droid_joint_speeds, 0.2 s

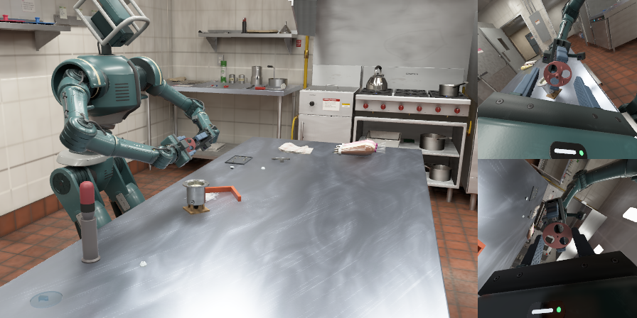R joints 57 51 -93 108 3 33 -78, 364 -5 180, -1 100 0, -65 0 76, 55. L joints 38 52 -70 109 -21 36 -149, 365 24 181, 1 -100 0, -77 -1 -64, 69. Torso joints 392. Base. Camera 1100 -1589 553, -31 92 -24, 95 32 1

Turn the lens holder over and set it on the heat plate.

[0.07, 0.18, -0.03, 0.04, -0.03, 0.13, 0.07, 0.56, 0.29, 0.51, -0.19, 0.16, 0.10, 0.14, 0.11, 0.37, -0.011, 0.000, 0.000, 0.00]
